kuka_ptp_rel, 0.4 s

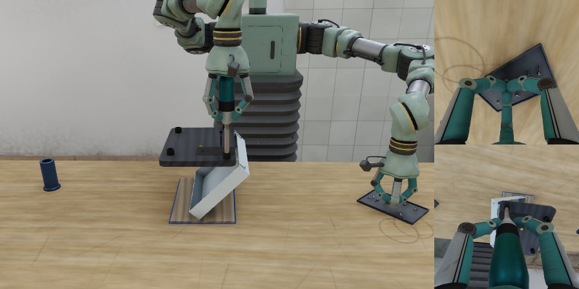R joints 109 9 -108 49 -103 112 -68, 631 -100 278, -1 -1 -100, -37 -93 1, 23, tips 0 -19 146, 18 11 146, -16 9 146. L joints 83 42 -101 73 -116 86 -134, 578 324 17, 0 -1 -100, -77 -64 0, 0, tips 0 8 131, 7 -4 131, -6 -3 130. Torso joints 320. Base. Camera 1416 -90 515, -93 -4 -37, -4 100 -1

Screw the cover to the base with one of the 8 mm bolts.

R: PTP_REL {A1 -0.51, A2 0.17, A3 0.13, A4 0.47, A5 -0.08, A6 -0.65, A7 0.64}
R: GRIP(8.3)
L: PTP_REL {A1 -0.02, A2 -0.07, A3 0.00, A4 -0.14, A5 0.03, A6 0.01, A7 -0.08}
